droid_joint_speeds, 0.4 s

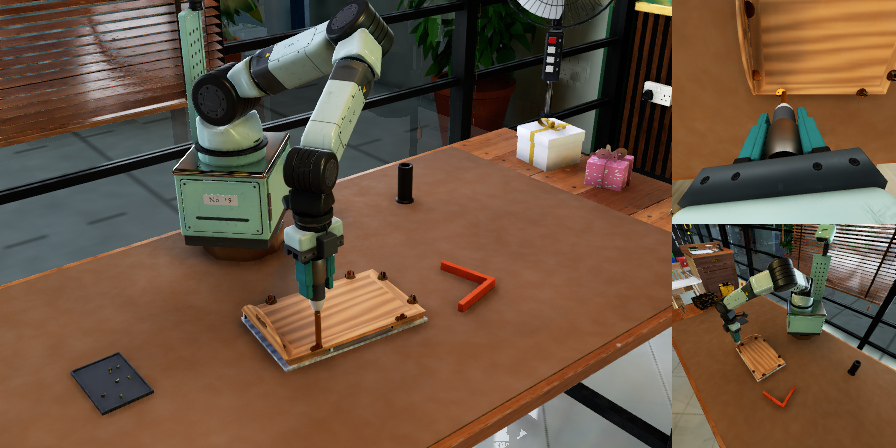R joints 17 61 -61 105 -115 -58 114, 258 -435 159, 0 1 -100, 65 76 1, 37. Camera 485 -1601 875, -14 88 -45, 99 15 -2

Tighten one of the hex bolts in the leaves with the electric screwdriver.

[0.00, 0.01, 0.01, 0.00, 0.01, 0.01, 0.00, 1.00]
